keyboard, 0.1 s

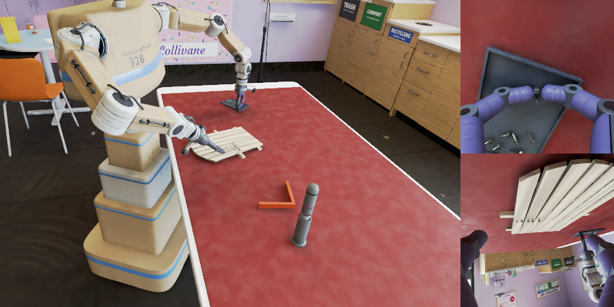R -37 652 1044, 42 65 64, -73 -18 66, 110, tips 0 -64 146, 0 63 147. L 101 756 1604, 0 100 0, -34 0 -94, 7, tips 0 12 130, 0 -11 130. Base. Camera 758, 3 56 83, 100 -6 0

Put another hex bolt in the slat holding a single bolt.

L> x2 thumb 0 -2 0 index 0 2 -1
